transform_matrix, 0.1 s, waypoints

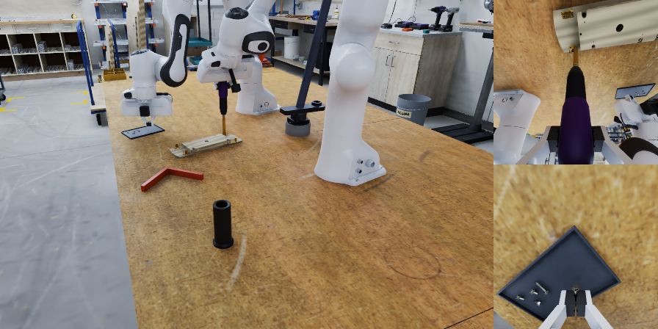R 552 -247 35, 0 0 -100, -93 37 0, 2. L 297 -47 208, 4 -46 -89, 100 8 0, 34. Camera 692 1173 509, -33 -84 -44, -93 37 0
right matrix: -0.372 -0.928 0.002 0.552 -0.928 0.372 -0.001 -0.247 0.001 -0.002 -1.000 0.035; gripper: 0.002
left matrix: -0.072 0.997 0.040 0.297 0.882 0.083 -0.463 -0.047 -0.465 0.002 -0.885 0.208; gripper: 0.034

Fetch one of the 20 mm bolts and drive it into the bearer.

right matrix: -0.372 -0.928 0.002 0.553 -0.928 0.372 -0.002 -0.247 0.001 -0.002 -1.000 0.035; gripper: 0.000
left matrix: -0.070 0.997 0.040 0.296 0.885 0.081 -0.459 -0.048 -0.461 0.003 -0.888 0.210; gripper: 0.000
